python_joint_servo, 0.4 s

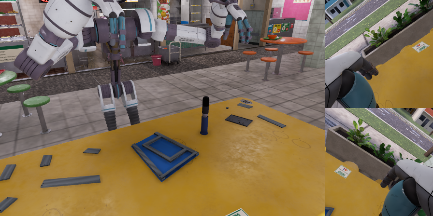R joints 92 34 -38 106 52 -113 44, 721 -165 1342, 0 0 -100, 100 1 0, 76, tips 22 -10 153, 22 119 154, 9 54 93. L joints 65 71 -13 113 72 -96 26, 611 477 1299, 0 0 -100, -100 0 0, 119, tips 21 14 152, 30 -130 154, 6 -130 154. Torso joints 520. Base. Camera 1529 -368 1458, -83 38 -42, 43 90 -3
right.servo_j([1.609, 0.589, -0.663, 1.854, 0.909, -1.968, 0.774])
right.gripper.move(0.076)
right.move_thumb(0.022, -0.010, 0.153)
right.move_index(0.022, 0.119, 0.154)
right.move_middle(0.009, 0.054, 0.093)
left.servo_j([1.141, 1.232, -0.232, 1.969, 1.257, -1.674, 0.455])
left.gripper.move(0.119)
left.move_thumb(0.021, 0.014, 0.152)
left.move_index(0.030, -0.130, 0.154)
left.move_middle(0.006, -0.130, 0.154)
torso.move(0.520)
base.move(0.000, 0.000, 0.000)

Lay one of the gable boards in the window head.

right.servo_j([1.564, 0.740, -0.753, 1.949, 0.966, -1.769, 0.675])
right.gripper.move(0.052)
right.move_thumb(0.022, 0.007, 0.154)
right.move_index(0.022, 0.100, 0.155)
left.servo_j([1.144, 1.230, -0.233, 1.967, 1.256, -1.676, 0.455])
